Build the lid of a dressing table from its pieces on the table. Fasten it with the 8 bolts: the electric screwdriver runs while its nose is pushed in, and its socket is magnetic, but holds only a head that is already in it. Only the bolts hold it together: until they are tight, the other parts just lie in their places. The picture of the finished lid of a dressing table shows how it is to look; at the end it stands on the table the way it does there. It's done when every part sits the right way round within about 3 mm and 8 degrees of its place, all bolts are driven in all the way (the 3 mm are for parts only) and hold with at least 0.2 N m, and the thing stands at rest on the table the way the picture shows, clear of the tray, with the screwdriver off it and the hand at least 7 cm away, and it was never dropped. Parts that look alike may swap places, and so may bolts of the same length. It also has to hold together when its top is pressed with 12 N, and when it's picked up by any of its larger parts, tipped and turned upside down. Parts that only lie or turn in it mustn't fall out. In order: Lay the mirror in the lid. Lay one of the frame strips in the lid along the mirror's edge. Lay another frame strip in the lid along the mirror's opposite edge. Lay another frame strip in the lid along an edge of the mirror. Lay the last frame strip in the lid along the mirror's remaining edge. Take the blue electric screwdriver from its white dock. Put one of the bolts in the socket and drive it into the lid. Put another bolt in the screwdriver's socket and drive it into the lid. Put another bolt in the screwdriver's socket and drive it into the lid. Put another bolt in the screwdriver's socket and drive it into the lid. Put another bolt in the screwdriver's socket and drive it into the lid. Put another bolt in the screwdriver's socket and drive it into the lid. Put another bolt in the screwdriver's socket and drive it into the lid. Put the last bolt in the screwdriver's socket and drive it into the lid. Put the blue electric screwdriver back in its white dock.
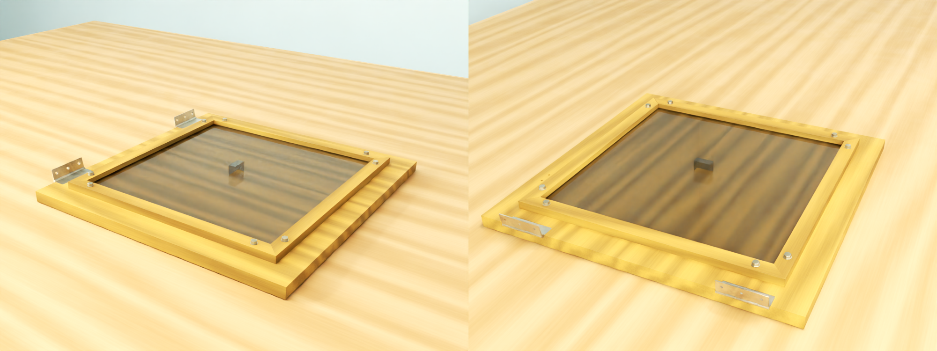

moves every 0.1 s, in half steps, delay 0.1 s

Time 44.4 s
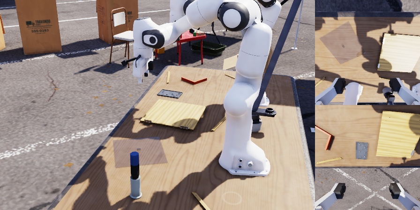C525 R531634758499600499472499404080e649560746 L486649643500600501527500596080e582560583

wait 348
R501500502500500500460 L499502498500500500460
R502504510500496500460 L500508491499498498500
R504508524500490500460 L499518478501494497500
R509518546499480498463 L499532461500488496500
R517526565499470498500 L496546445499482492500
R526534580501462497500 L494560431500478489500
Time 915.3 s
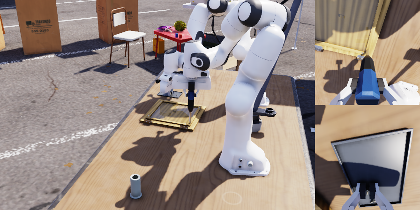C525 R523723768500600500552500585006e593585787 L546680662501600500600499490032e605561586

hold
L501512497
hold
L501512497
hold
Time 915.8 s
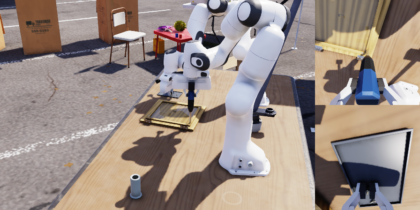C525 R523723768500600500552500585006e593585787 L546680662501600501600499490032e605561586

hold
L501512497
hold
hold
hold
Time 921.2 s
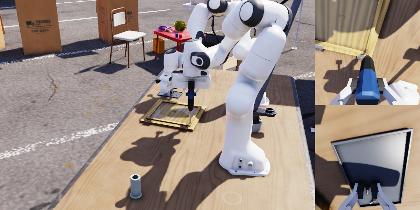C525 R523723768500600500552500585013e593585787 L546677662501600501600499490032e608562585

R502488499 L473430538
R506478498500500500496 L460432559
R517464493 L454434575
R523456488 L454436581
R519462488 L453438582
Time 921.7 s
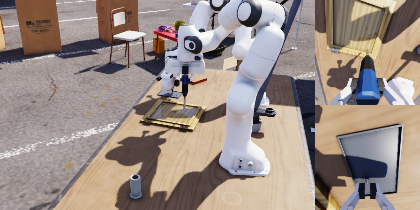C525 R526716766499600500552500585009e599579784 L537660678501600500600499490032e601561589

R512478493 L451438578
R507490495 L452440575
L454440575
L455438572
L455438572
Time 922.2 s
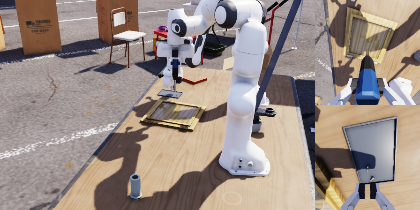C525 R527713765499600500552500585009e601577782 L524644697500600500599500490032e580562595

L454442570
L461456567502500499500
L477474562
L492494556
L499502544
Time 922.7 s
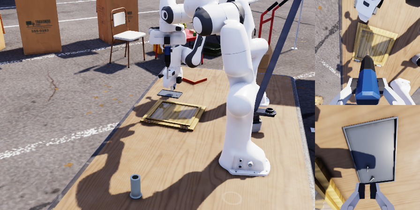C525 R527713765500600500552500585009e601577782 L516635714501600501600499490032e562569603

L502504530
L503500516
hold
L500498500
hold
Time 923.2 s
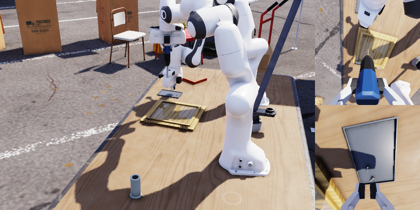C525 R527713765500600500552500585009e601577782 L516635718501600501599499490032e559571606

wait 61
R500502500
R500512500
R498524501
R500532500500502500500
R501530502
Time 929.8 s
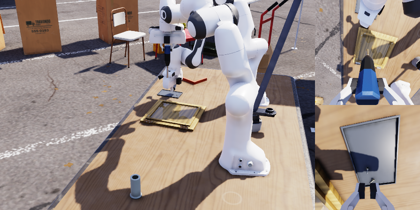C525 R527717765500600500552500585009e598579784 L517635718501600501599499490032e560571606

R503526501500502500500e485518515
R500520500
R500514500
R497508499
R499506498
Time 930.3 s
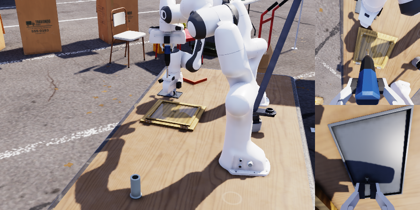C525 R527722765500600500554500584009e595583786 L517635718501600501599499490032e560571606

R499506498
hold
R501504502
hold
R500504500
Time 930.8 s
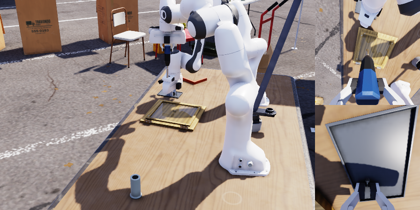C525 R527723765500600500553500584009e594584786 L517635718501600501599499490032e560571606

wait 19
R500500500
hold
R500498500
hold
R500500500500500500491
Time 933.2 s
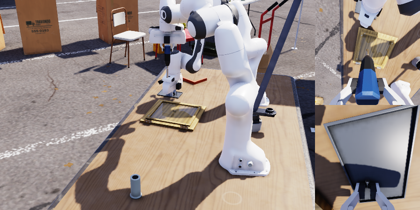C525 R527723765500600500553500585009e594584786 L517635718501600501599499490032e560571606

R500500500
hold
hold
hold
hold
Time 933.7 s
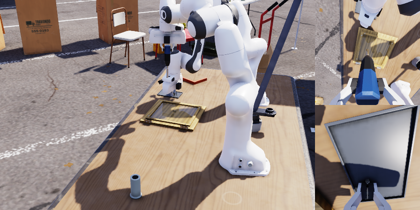C525 R527723765500600500553500585002e594584786 L517635718501600501599499490032e560571606

hold
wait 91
R500490500
R499476498500502500500
R500464500500510500500
R500460500500522500500
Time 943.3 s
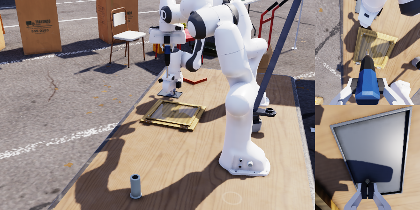C525 R527719765500600500556500583002e597581785 L517635718501600501599499490032e560571606

R502468504500542500500
R502480506500558500500
R501488508500568500500
R501490506500570500500
R501490506500570500500
